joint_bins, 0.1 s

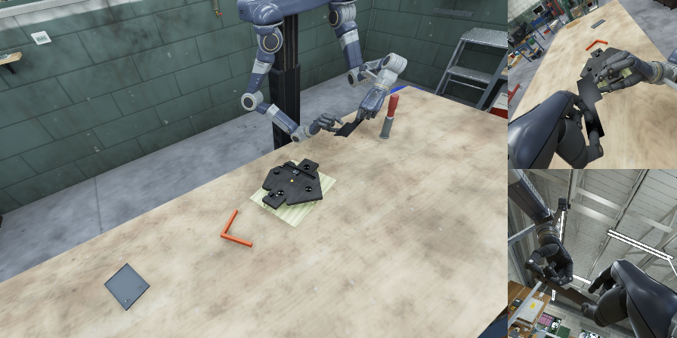R joints -64 -18 33 72 21 73 -6, 449 -118 201, 96 29 3, -1 -5 100, 10, tips 15 29 124, 15 64 126, 6 44 74, -10 40 66, -21 39 59. L joints -4 37 -18 82 43 -96 -35, 470 -19 203, -17 -2 -99, -33 94 3, 10, tips 17 -30 106, 18 -64 108, 6 -45 62, -10 -44 56, -22 -42 51. Torso joints 650. Base. Camera 1061 -827 829, -67 30 -68, 51 85 -12

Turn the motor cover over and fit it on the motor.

127 130 131 127 126 126 130 26 128 128 128 128 128 128 128 128 128 128 128 128 128 128 128 128 128 128 128 128 128 128 0 128 128 128 128 128 128 128 128 128 128 128 128 128 128 128 128 128 128 128
